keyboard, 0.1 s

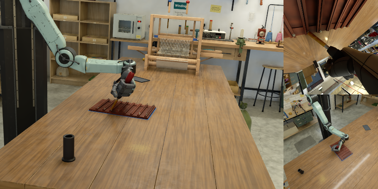R -108 416 1505, -60 -9 -79, 66 51 -56, 0, tips 44 78 122, 27 50 78, 7 49 78, -13 43 74. Base. Camera 566, 2 28 96, 100 -7 0

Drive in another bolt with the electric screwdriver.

> r2 w1
